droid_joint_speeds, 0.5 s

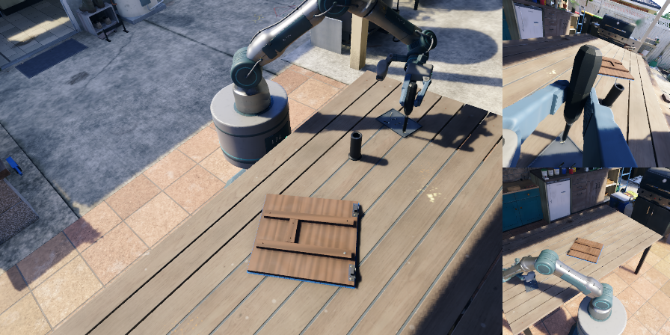R joints -42 49 80 -60 93 -46, 592 219 924, 31 -88 -36, -94 -34 0, 29. Torso joints 58. Base. Camera 1053 -800 1770, -57 40 -72, 69 71 -15

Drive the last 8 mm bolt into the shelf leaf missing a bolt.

[-0.01, 0.02, -0.02, 0.01, 0.01, 0.00, 1.00, 0.000, 0.000, 0.000, 0.000]
